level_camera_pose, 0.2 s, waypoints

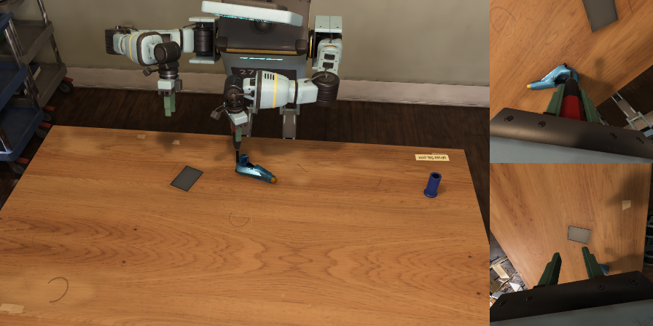R -301 1124 1459, -4 94 -34, 14 34 93, 40. L -68 1227 1435, -1 100 -1, -40 1 92, 28. Base. Camera 2157, -2 69 72, 100 3 0
R425781615496594466514534593040 L483807609499600499460501592028 B500500500

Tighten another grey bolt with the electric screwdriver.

L483808609500600499460501592000
